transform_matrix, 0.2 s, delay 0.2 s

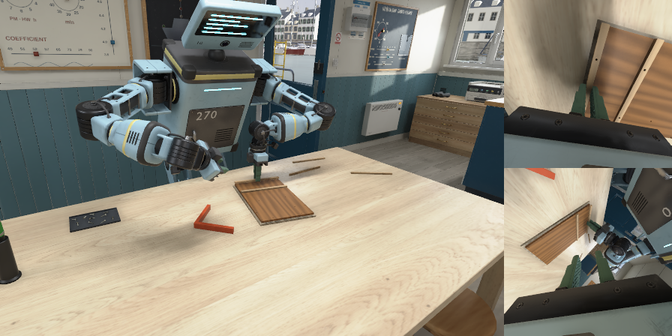R 461 -180 961, -43 78 -45, -79 -7 61, 28. L 287 93 794, 0 0 -100, 97 -26 0, 10. Base. Camera 1265 -634 1321, -76 54 -37, 57 82 3
right matrix: -0.446 -0.788 -0.425 0.461 -0.617 -0.073 0.783 -0.180 -0.648 0.612 -0.454 0.961; gripper: 0.028
left matrix: 0.259 0.966 0.002 0.287 0.966 -0.259 0.004 0.093 0.004 0.001 -1.000 0.794; gripper: 0.010
base: 0.000 0.000 0.000

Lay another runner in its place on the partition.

left matrix: 0.258 0.966 0.002 0.288 0.966 -0.258 0.004 0.093 0.004 0.001 -1.000 0.788; gripper: 0.000
